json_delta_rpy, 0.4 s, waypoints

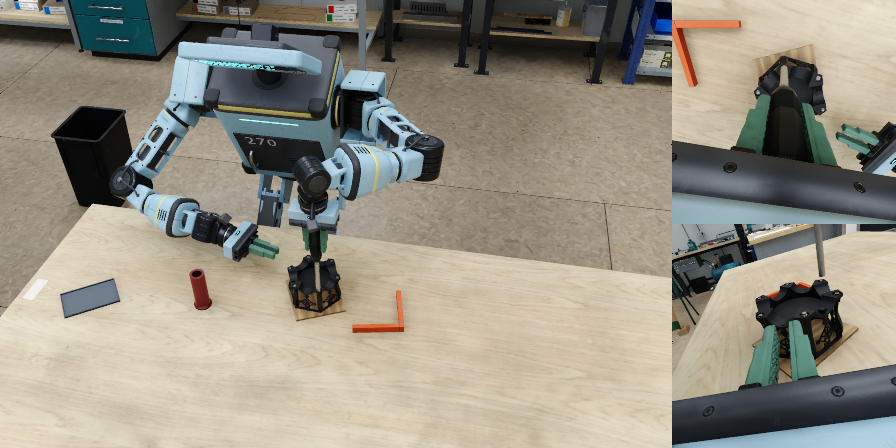R 441 74 864, 18 98 -10, 98 -19 0, 12. L 540 227 1000, -1 0 -100, 0 -100 0, 28. Base. Camera 1744 590 2098, -75 -19 -64, -23 97 -3

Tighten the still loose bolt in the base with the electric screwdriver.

{"right": {"position": {"x": -0.1, "y": 0.0, "z": 0.1}}, "left": {"position": {"x": -13.7, "y": -20.1, "z": 37.1}, "grip": 0.00}, "base": {"forward": 0.0, "left": -0.2, "turn_left": 0.0}}
